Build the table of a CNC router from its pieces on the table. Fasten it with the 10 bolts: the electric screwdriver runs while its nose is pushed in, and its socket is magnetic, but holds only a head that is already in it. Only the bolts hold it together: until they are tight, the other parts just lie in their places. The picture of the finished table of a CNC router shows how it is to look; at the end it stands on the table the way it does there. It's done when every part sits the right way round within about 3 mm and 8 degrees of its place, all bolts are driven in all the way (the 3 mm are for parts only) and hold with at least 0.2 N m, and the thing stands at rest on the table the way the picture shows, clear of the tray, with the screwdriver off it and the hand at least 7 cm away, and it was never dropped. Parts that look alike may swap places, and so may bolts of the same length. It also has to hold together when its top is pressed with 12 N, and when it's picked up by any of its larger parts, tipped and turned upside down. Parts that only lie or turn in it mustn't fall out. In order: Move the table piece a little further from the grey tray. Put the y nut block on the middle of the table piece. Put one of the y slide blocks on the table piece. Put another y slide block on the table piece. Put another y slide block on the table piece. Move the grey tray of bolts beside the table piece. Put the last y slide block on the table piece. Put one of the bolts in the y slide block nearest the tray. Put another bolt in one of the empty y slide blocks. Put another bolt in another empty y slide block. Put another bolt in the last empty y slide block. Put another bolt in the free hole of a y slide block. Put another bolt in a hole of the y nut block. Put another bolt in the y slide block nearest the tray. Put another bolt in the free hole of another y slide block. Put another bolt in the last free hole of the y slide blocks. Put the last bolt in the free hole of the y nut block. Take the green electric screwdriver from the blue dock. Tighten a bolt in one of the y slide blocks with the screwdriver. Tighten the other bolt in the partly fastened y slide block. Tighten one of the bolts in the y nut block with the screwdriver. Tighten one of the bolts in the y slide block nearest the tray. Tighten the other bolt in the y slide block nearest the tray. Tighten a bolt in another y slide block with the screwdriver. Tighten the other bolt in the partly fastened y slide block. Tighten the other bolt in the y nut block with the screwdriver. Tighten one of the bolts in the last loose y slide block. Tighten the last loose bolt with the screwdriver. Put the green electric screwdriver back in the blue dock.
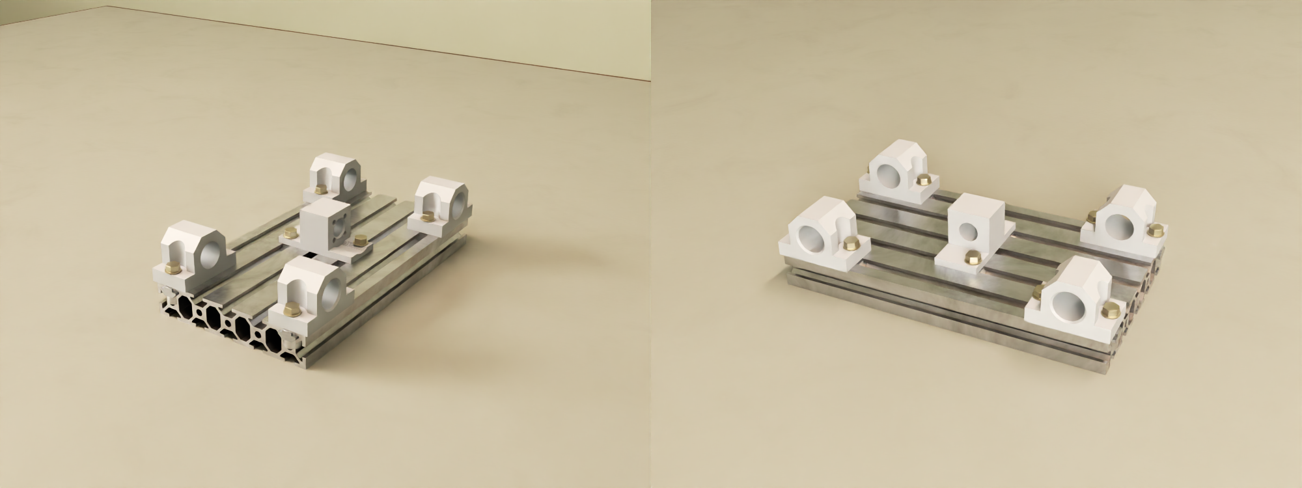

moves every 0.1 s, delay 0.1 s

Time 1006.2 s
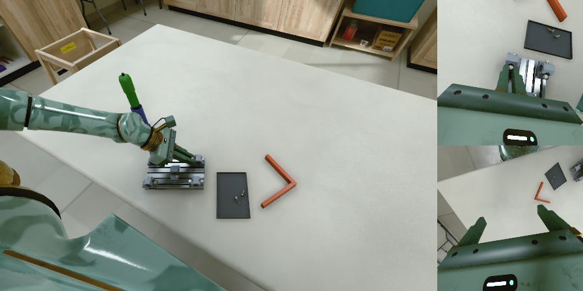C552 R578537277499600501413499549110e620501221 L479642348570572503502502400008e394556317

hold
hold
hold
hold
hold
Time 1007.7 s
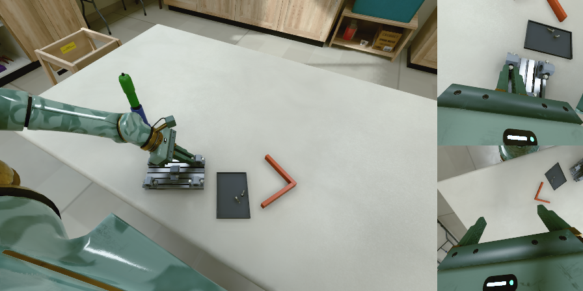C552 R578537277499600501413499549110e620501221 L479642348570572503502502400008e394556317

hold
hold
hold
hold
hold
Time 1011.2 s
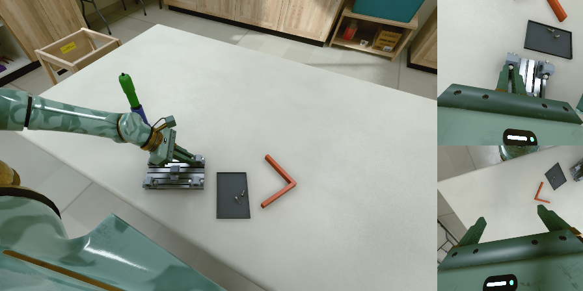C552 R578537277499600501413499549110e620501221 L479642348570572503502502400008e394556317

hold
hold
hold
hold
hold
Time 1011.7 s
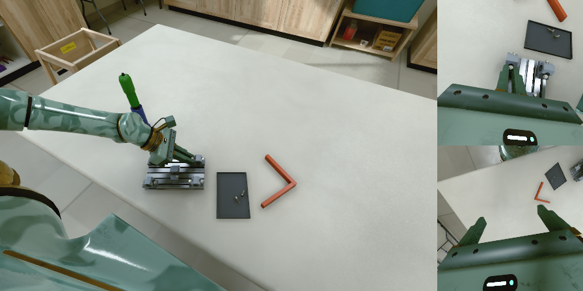C552 R578537277499600501413499549110e620501221 L479642348570572503502502400008e394556317

hold
hold
hold
hold
L499500500500500500515
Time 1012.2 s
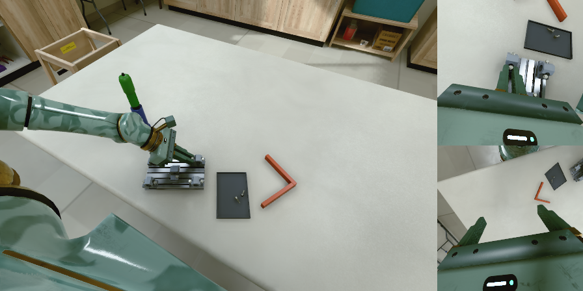C552 R578537277499600501413499549110e620501221 L479642348570572503502502400008e394556317

L499500500500500500509
hold
hold
hold
hold
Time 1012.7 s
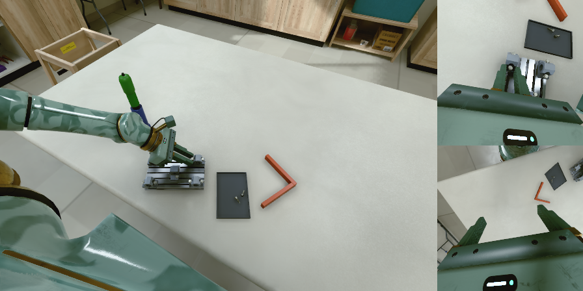C552 R578537277499600501413499549110e620501221 L479642348570572503502502400017e394556317

hold
hold
hold
hold
hold
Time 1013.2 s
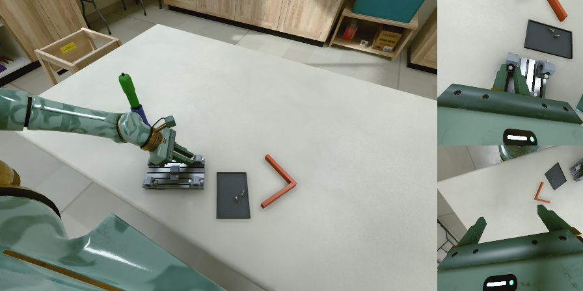C552 R578537277499600501413499549110e620501221 L479642348570572503502502400017e394556317

hold
hold
hold
hold
hold
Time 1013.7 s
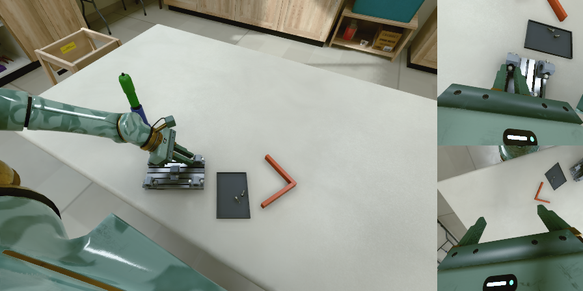C552 R578537277499600501413499549110e620501221 L479642348570572503502502400017e394556316

hold
L500499499
hold
hold
L500500500
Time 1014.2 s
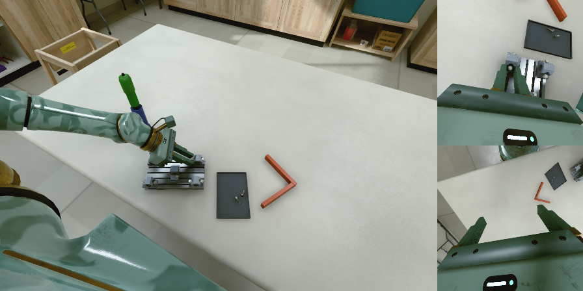C552 R578537277499600501413499549110e620501221 L479642348570572503502502400017e394556316

hold
hold
hold
hold
hold
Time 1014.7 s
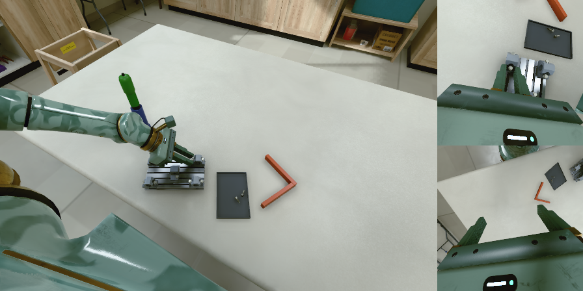C552 R578537277499600501413499549110e620501221 L479642348570572503502502400017e394556317

hold
hold
hold
hold
hold
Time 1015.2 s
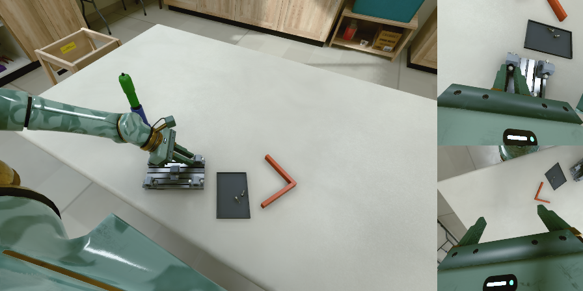C552 R578537277499600501413499549110e620501221 L479642348570572503502502400017e394556317

hold
hold
hold
hold
hold
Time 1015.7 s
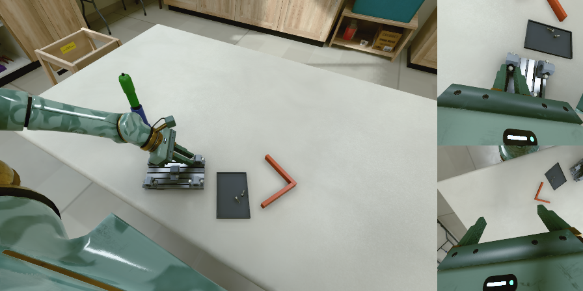C552 R578537277499600501413499549110e620501221 L479642348570572503502502400017e394556317

hold
hold
hold
hold
hold
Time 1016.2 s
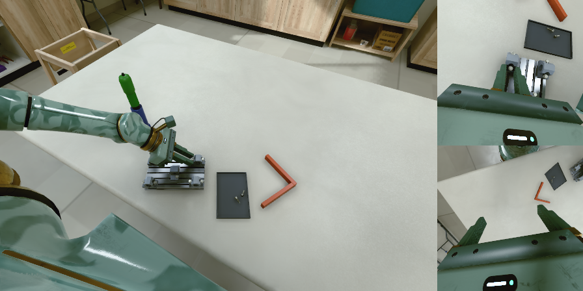C552 R578537277499600501413499549110e620501221 L479642348570572503502502400017e394556317

hold
hold
hold
hold
hold
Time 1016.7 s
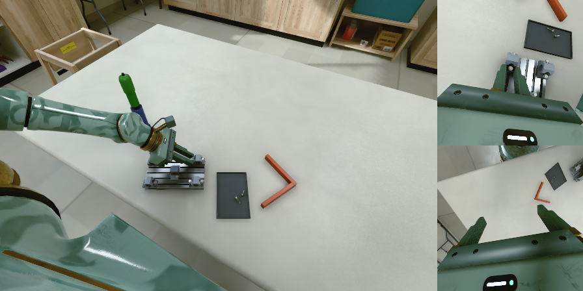C552 R578537277499600501413499549110e620501221 L479642348570572503502502400017e394556317

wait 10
L498495500
L496488501
L495483501497497499500
L496482500493491496500
L499483501489485494500
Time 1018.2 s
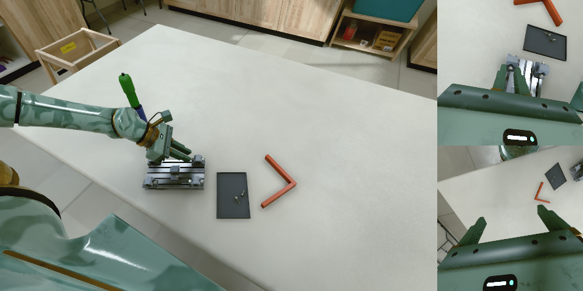C552 R578537277499600501413499549110e620501221 L477636349571570504509497400017e391553315

L502485501485481493500
L505486501483479492496
L508487501483478492500
L510487502483478492500
L511486502482478491500
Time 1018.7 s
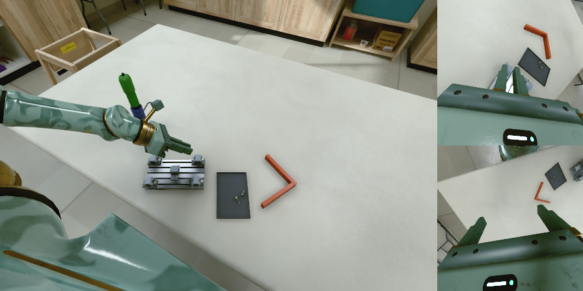C552 R578537277499600501413499549110e620501221 L480629350577563512540468414013e389551313

L511486502482478491500
L510487502483479492500
L511488501483480492500
L512489501483479492500
L512490499483479492500
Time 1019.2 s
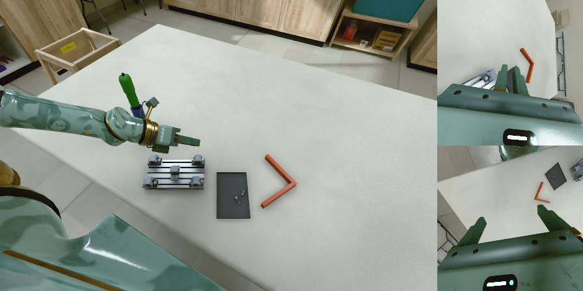C552 R578537277499600501413499549110e620501221 L485622352579556525560436452013e388550312

L512491498483479491500
L512492497482479491500
L512494496482479492500
L513496495483479492500
L513498494483479491500
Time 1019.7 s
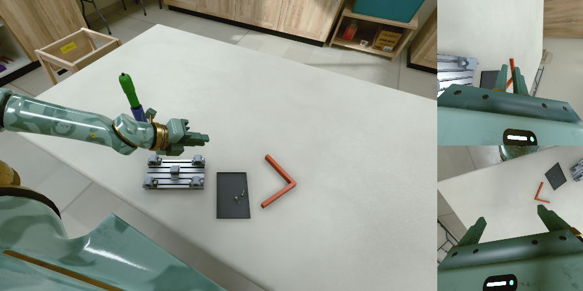C552 R578537277499600501413499549110e620501221 L491619351575554538558418503013e390551314

L512499493483479491500
L511500492483479491500
L511501492483478491500
L511502492483478491500
L511503491484479491500
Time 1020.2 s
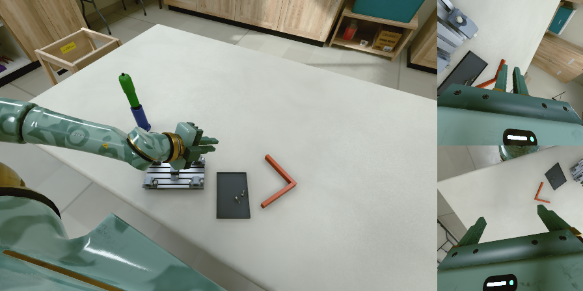C552 R578537277499600501413499549110e620501221 L497619347567556549532419549013e394559315

L512503490484478491500
L512504490484478491500
L511506490484478491500
L510507489484477491500
L510508488485477491500
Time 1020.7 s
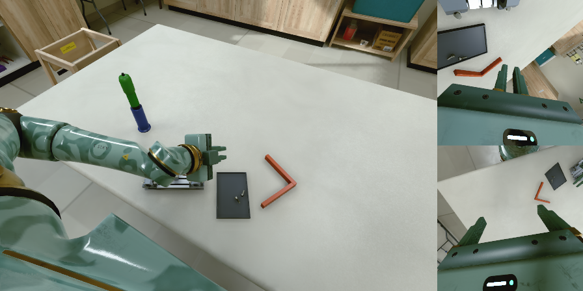C552 R578537277499600501413499549110e620501221 L504623341553562557487439578013e404576315

L510509488485477492500
L509509488485477491500
L510508487486477491500
L511509486486476491500e527531483
L513510485487476491500
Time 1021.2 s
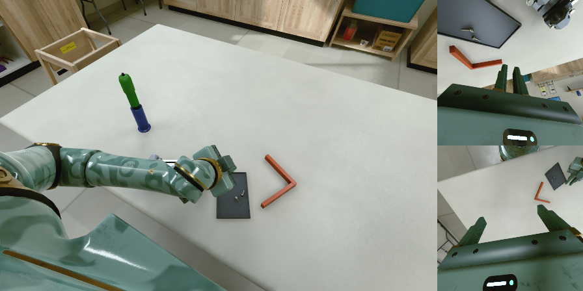C552 R578537277500600501413499549110e620501221 L509628333539571559444467576013e417593308

L514512484488476491500
L512512483488476491500
L511509485488476491500
L509510488490477491500e525520472
L506514491493482493500
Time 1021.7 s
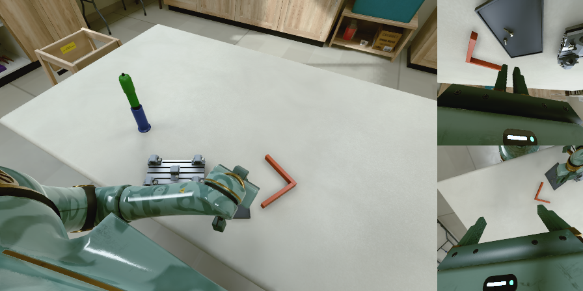C552 R578537277499600501413499549110e620501221 L516634325525578557412494547013e433608292

L504516494495488495500
L502517497
L501512499
L500505500
hold
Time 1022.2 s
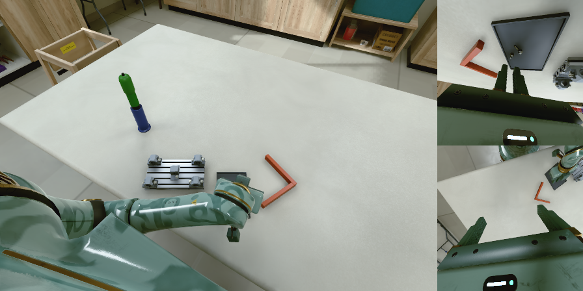C552 R578537277499600501413499549110e620501221 L517641323522580556407500537013e435610288

hold
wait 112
L500502499
L500508500
L499514501500500501500
L500515501
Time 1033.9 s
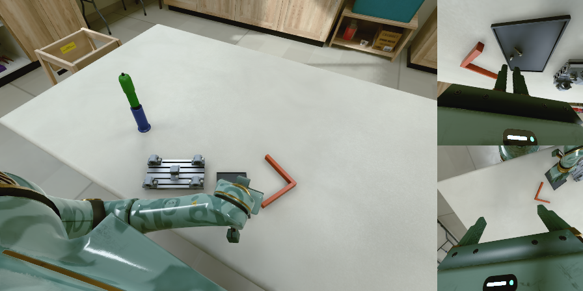C552 R578537277499600501413499549110e620501221 L517644323522580556407500537013e434610288

L500513500e498497505
L500507500
L500502500499501500500
L500500499
L500499500500500500500
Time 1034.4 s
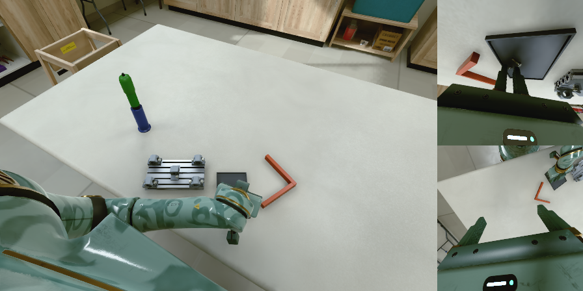C552 R578537277499600501413499549110e620501221 L517649324522580556407499537013e434609290

hold
L500500500500500500487
hold
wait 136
L499499499
L500492500
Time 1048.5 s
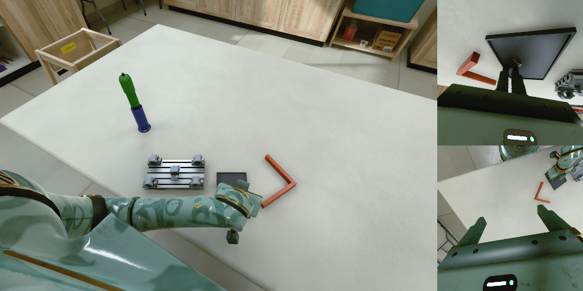C552 R578537277499600501413499549110e620501221 L517649324522580555407499538008e434609290

L500484500
L499481500496495497500
L496482500492490494500
L491485501488485492500
L484488503484481490500
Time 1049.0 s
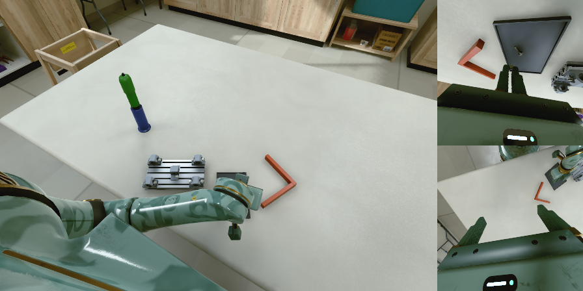C552 R578537277499600501413499549110e620501221 L516641324522583551404508528008e435611285

L473488508483480489500e490502487
L462486512484481490500
L457485514484481490500
L459486514485481490500e480496495
L459486514485482491500
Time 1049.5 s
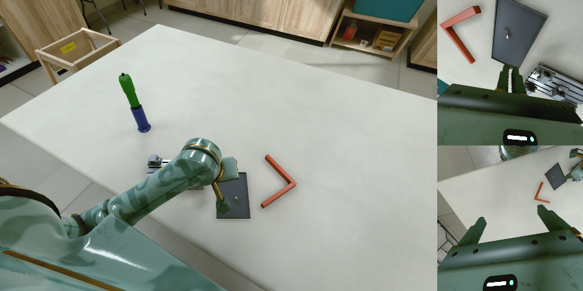C552 R578537277499600501413499549110e620501221 L499633328525592531406531486008e426610279

L457486515484481490500
L456489515483480489500
L455493515482479489500
L456496515482479489500e473487498
L458499513482480489500
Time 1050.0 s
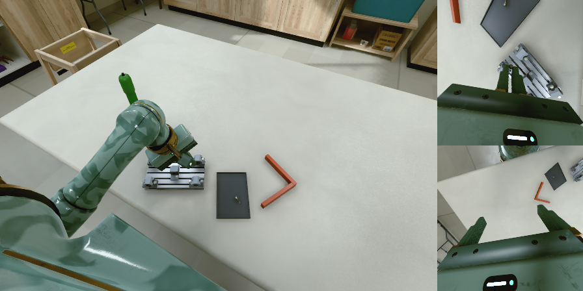C552 R578537277499600501413499549110e620501221 L478627335535593515424537447008e415606279

L459504513482479489500e481491493
L460510513483479489500
L459513514483479489500e489495494
L459513514484481489500
L467510512483480489500
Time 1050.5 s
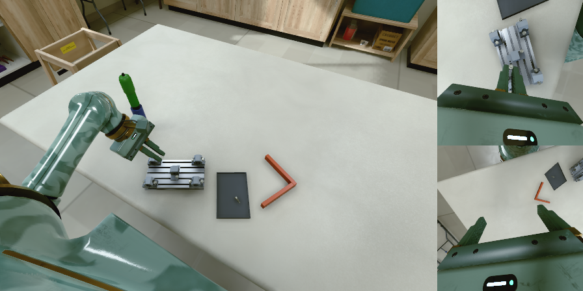C552 R578537277499600501413499549110e620501221 L456630343552586502460526412008e405601276

L478506508483479489500e495496501
L487506505484481491500
L491509503486484492500
L494512502492490495500
L497516500
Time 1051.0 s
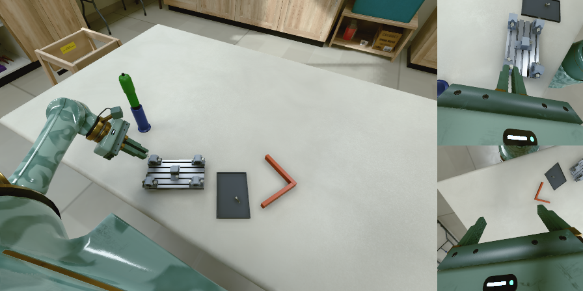C552 R578537277499600501413499549110e620501221 L444634347567574499496501400008e402599277

L499512499
Le505504499
hold
hold
hold
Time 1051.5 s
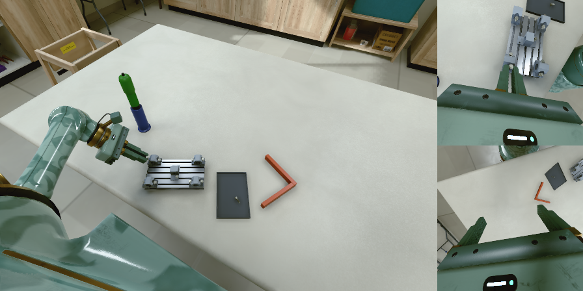C552 R578537277499600501413499549110e620501221 L444639347569573499500499400008e404601276

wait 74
L500501501
L500502502
L500502502
L500502501
L500502501
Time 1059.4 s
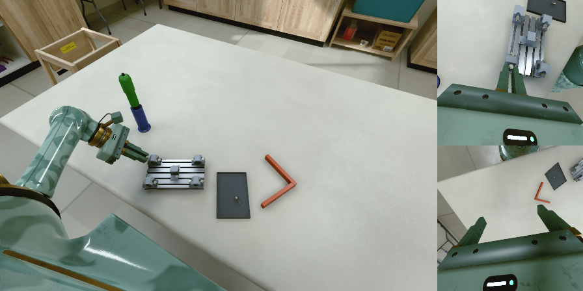C552 R578537277499600501413499549110e620501221 L444640348569573499500499400008e405601277

L500502500
L501502500
hold
L500501500
hold
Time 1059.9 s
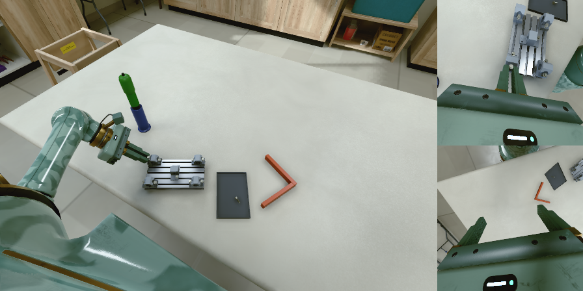C552 R578537277499600501413499549110e620501221 L444641348569573499500499400008e406601277

L499501500
L499501499500500500500
hold
L500500499
L501500499
